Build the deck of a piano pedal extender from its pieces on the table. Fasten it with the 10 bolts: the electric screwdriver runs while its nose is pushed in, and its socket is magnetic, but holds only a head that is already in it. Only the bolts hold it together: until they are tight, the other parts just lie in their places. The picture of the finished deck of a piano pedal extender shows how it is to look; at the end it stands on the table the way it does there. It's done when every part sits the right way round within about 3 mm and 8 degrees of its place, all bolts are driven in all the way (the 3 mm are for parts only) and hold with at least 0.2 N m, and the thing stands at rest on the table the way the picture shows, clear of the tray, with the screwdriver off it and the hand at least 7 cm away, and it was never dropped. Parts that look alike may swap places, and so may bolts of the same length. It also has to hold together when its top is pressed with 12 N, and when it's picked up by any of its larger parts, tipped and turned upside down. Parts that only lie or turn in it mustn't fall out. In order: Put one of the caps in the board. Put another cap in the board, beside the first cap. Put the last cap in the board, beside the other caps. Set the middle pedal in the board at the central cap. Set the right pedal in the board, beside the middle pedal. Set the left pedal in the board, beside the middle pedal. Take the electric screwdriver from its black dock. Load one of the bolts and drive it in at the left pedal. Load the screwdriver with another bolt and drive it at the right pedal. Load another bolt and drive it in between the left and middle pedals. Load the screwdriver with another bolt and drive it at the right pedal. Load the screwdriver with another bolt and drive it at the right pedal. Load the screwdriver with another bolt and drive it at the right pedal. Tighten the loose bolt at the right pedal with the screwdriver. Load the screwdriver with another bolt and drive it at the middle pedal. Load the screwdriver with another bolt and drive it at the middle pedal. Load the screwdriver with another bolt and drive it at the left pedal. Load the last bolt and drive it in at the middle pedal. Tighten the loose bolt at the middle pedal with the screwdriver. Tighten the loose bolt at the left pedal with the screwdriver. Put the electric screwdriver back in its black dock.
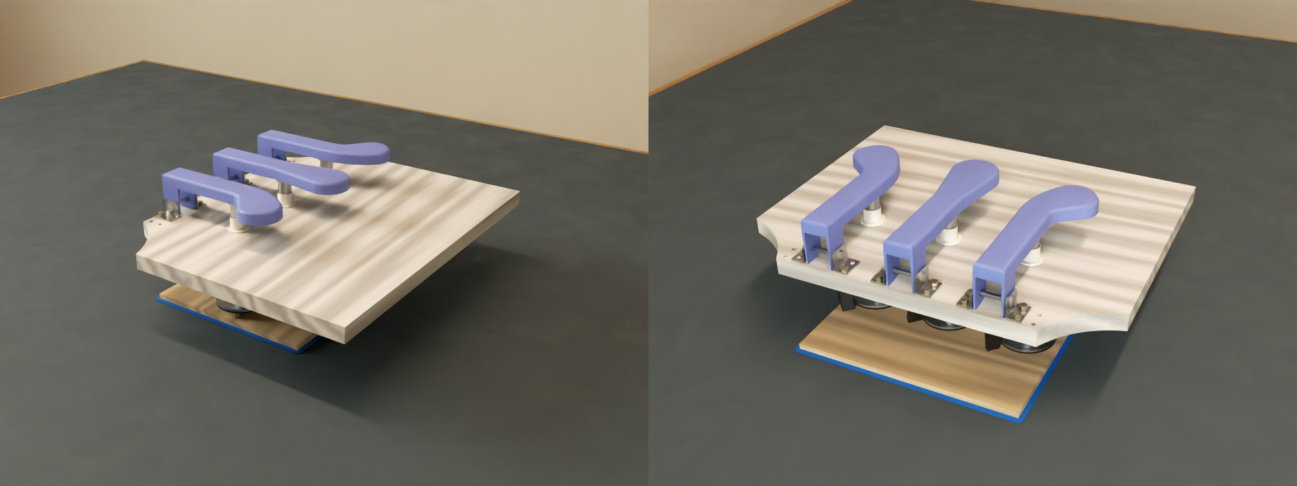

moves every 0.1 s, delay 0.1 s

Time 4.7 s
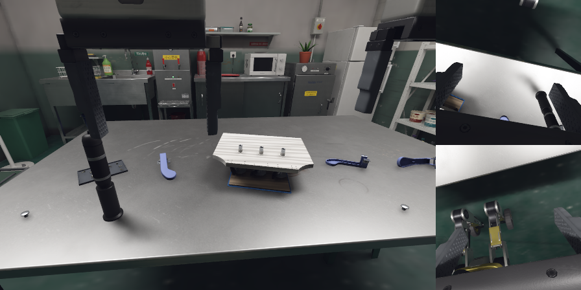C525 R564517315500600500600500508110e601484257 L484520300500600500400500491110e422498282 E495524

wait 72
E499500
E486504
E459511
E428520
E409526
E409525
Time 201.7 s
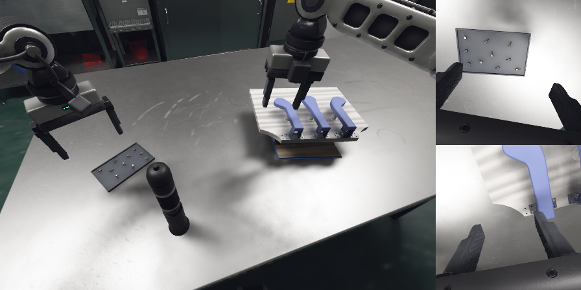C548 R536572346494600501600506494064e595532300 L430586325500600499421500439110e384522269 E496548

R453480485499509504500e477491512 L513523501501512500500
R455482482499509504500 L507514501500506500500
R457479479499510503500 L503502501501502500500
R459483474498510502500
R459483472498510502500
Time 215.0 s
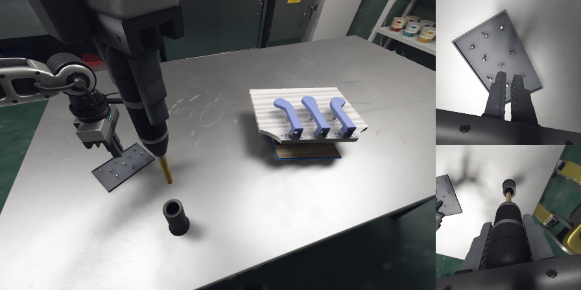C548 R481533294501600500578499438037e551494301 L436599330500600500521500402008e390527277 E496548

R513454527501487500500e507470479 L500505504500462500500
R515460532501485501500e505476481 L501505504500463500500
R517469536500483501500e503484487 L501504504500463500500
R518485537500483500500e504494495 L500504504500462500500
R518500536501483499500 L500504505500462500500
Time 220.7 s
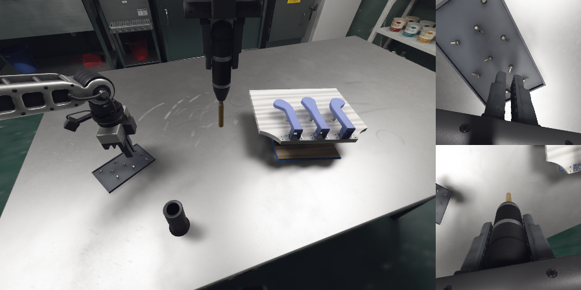C548 R502543337501600500600499504037e565499304 L437612340502600501488500599008e396533284 E496548

L500507500
L501505500
L500505500
hold
L500501499
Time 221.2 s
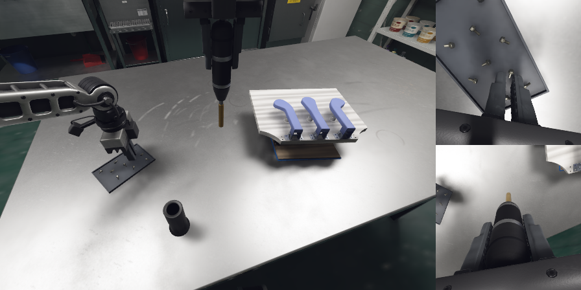C548 R502543337501600500600499504037e565499304 L437615340502600501488500599008e397535284 E496548

hold
hold
hold
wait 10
L500501499500500500492
hold
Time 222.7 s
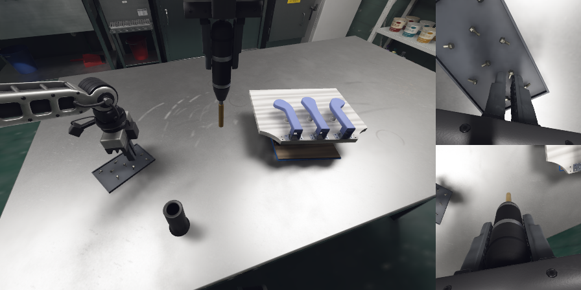C548 R502543337501600500600499504037e565499304 L437615340502600501488499599008e397535284 E496548

hold
hold
hold
hold
hold
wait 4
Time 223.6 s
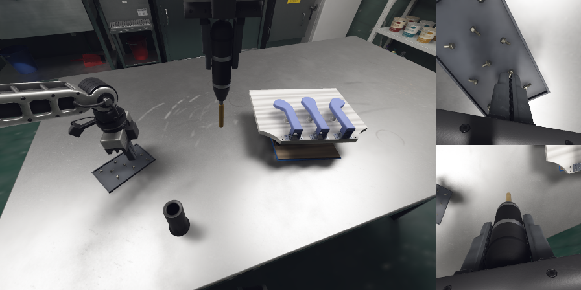C548 R502543337501600500600499504037e565499304 L437616340502600501488499599001e397535284 E496548

hold
hold
hold
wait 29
L500497500
L501490500500501499500
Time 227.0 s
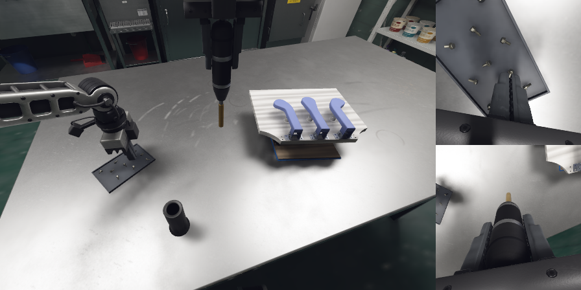C548 R502543337501600500600499504037e565499304 L437616340502600501488499599001e397535284 E496548

L505486500501506497500
L511488500502514495500
L516491500503522492500
L521493499504528489500
L524493497506531487500
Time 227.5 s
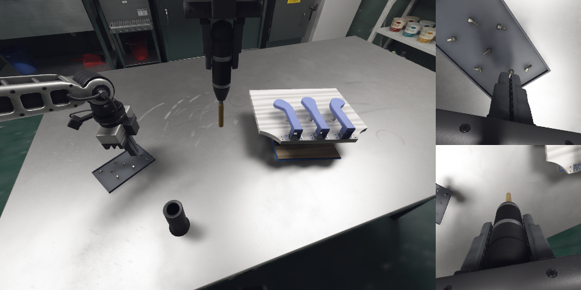C548 R502543337501600500600499504037e565499304 L441610340509600502507497600001e396534283 E496548

L525492497508532487500
L524492497510532487500
L525493497511532487500
L524493498513531487500
L524492499514530487500
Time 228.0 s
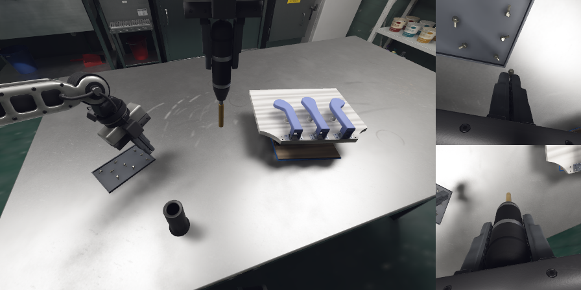C548 R502543337501600500600499504037e565499304 L454606339534594505557475578001e393538280 E496548

L524492499516530488500
L524492499517529488500
L524492498519528488500
L524492498521527488500
L523491498522526488500
